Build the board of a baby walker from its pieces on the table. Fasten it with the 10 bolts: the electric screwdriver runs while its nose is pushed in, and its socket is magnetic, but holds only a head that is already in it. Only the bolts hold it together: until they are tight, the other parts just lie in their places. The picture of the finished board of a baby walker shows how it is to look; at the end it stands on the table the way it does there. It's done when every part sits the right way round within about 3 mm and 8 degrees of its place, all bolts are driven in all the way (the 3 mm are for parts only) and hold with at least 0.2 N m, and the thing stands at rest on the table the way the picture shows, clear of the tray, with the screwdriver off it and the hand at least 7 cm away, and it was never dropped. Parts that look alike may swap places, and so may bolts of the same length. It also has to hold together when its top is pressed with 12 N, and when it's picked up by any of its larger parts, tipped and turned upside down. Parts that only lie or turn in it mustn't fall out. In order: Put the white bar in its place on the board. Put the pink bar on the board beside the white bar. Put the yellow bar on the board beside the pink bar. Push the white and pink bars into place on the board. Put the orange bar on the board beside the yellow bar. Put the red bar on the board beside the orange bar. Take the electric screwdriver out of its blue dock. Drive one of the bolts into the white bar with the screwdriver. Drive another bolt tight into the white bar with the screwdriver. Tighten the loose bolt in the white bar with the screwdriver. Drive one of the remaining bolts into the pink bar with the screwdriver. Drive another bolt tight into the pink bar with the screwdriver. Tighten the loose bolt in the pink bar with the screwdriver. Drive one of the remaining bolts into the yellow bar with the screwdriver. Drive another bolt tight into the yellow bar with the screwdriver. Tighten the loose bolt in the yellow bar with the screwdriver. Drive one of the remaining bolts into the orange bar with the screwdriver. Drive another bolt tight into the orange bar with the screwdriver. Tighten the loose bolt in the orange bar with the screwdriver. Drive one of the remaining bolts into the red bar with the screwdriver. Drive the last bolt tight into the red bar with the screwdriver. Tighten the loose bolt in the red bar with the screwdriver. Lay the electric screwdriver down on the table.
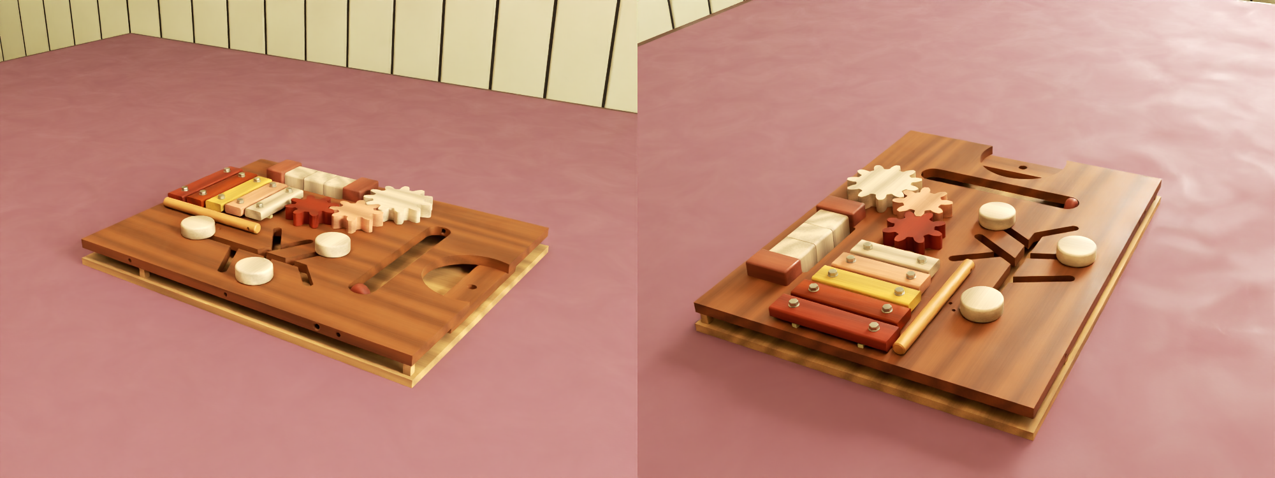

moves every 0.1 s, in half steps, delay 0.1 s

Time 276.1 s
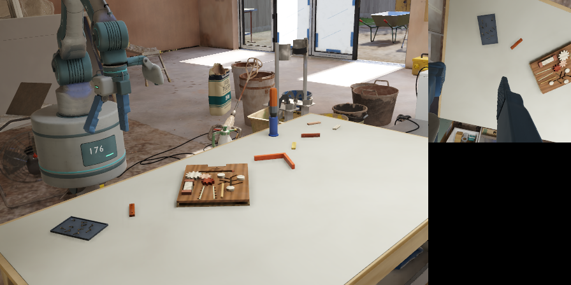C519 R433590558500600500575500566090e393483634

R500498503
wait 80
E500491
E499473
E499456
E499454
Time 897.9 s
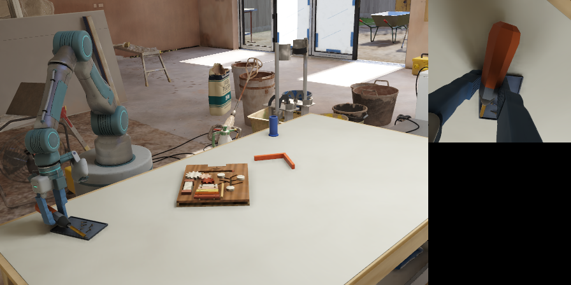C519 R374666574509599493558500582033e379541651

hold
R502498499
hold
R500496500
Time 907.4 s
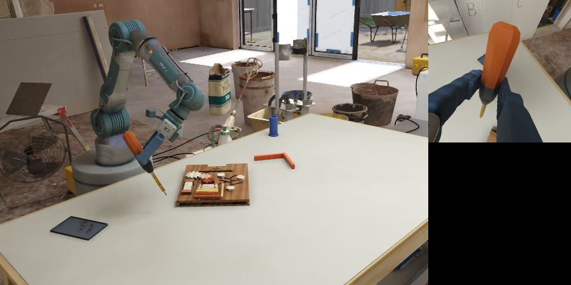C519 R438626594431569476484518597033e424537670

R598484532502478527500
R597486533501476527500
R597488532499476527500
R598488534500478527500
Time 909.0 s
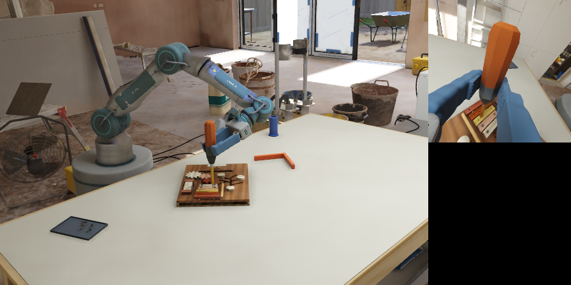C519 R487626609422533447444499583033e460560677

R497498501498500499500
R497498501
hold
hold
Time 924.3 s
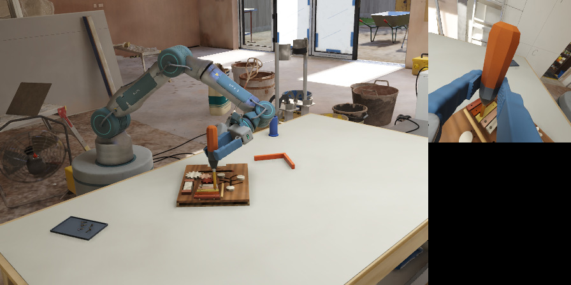C519 R488630609422533447444500583033e462562677

hold
hold
hold
hold
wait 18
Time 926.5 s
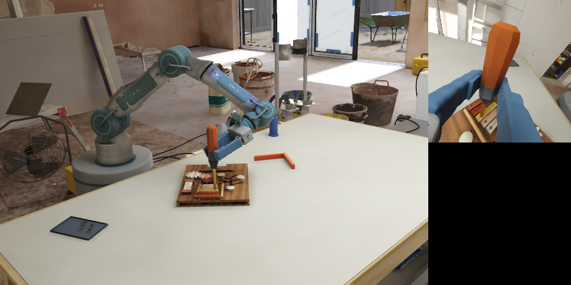C519 R488630609422533447444500583033e463562677

hold
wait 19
R498500499
hold
R497502501
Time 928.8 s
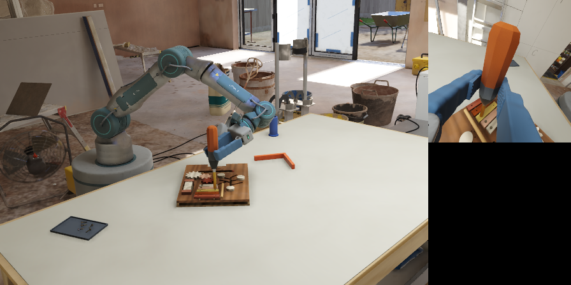C519 R489630609422533447444500583033e463563677

hold
hold
R497502501
hold
hold
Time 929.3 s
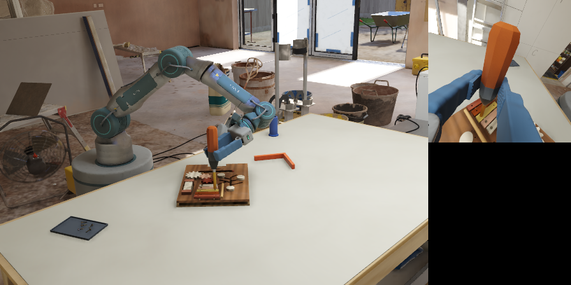C519 R488630609422533447444500583033e463563677

hold
R497502501
hold
hold
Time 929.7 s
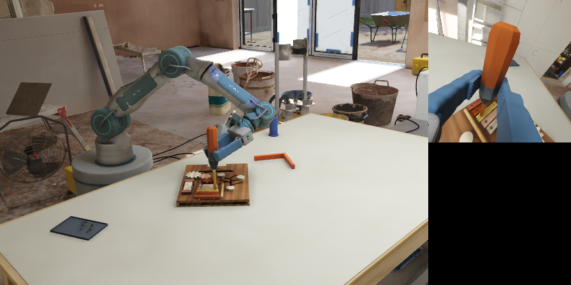C519 R488630609422533447444500583033e463563677

hold
R497502501
hold
hold
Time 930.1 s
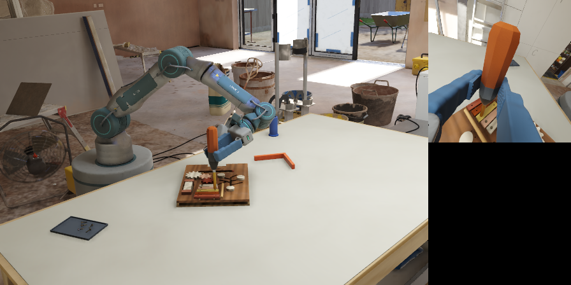C519 R488630609422533447444500583033e463563676

R497502501
hold
hold
R497502501
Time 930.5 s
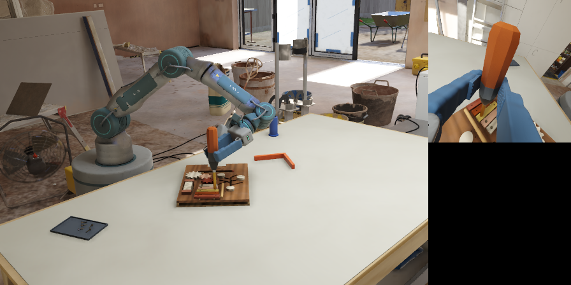C519 R488631609422533447444500583033e463563676

hold
hold
R497502501
hold
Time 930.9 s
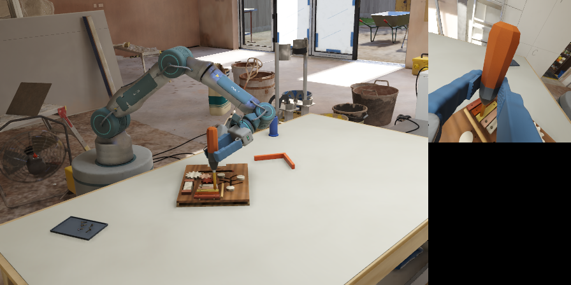C519 R488631609422533447444500583033e463563676

hold
R497502501
hold
hold
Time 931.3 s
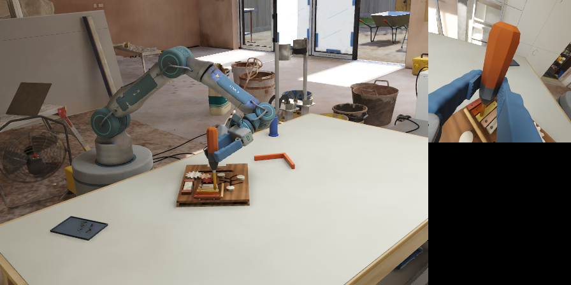C519 R488631609422533447444500583033e463563676

R497502501
hold
hold
hold
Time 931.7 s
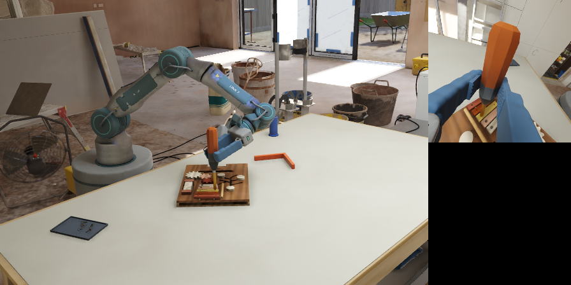C519 R488631609422533447444500583033e463563676

hold
R497500501
R497496501
R497494501
